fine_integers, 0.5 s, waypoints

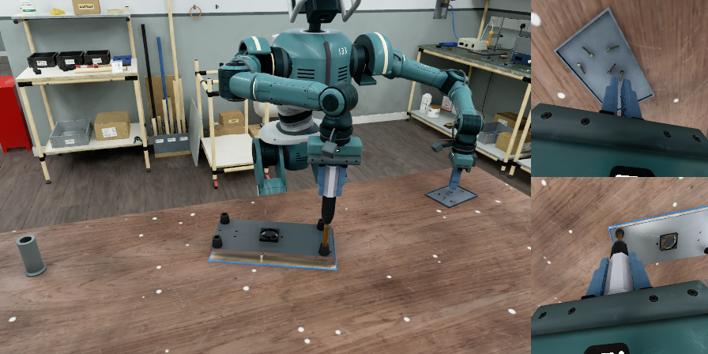R 598 -185 220, 0 0 -100, -35 -94 0, 29. L 384 377 35, 0 -1 -100, -86 51 -1, 7. Base. Camera 1293 -551 656, -85 26 -47, 29 96 1
59758,-18512,21988,-30908,5539,-58,2919,38415,37716,3511,15586,-27240,151,690,0,0,0

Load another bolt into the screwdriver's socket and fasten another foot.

59756,-18610,21549,-30934,5550,-79,18,38442,37697,3506,15583,-27237,142,845,0,0,-1
